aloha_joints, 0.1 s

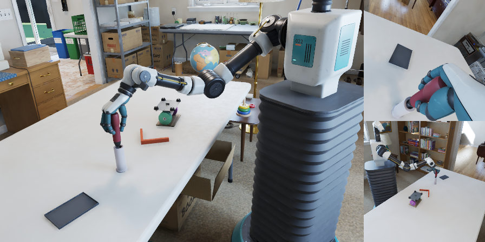R joints 49 17 64 21 -72 -6, 673 -363 183, 6 8 -100, 100 -1 6, 22, tips 15 29 124, 24 64 125, 6 68 125, -10 43 56, -22 42 50. Torso joints 357. Base. Camera 1049 600 682, -52 -74 -43, -81 59 -4
[0.858, 0.301, 1.111, 0.373, -1.258, -0.105, 0.23, 0.015, 0.029, 0.124, 0.024, 0.064, 0.125, 0.006, 0.068, 0.125, -0.010, 0.043, 0.056, -0.022, 0.042, 0.050, 0.357, 0.000, 0.000, 0.000]

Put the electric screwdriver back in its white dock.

[0.854, 0.300, 1.103, 0.374, -1.246, -0.107, 0.07, 0.016, 0.050, 0.117, 0.022, 0.056, 0.122, 0.006, 0.055, 0.120, -0.010, 0.043, 0.056, -0.021, 0.041, 0.051, 0.357, 0.000, 0.000, 0.000]
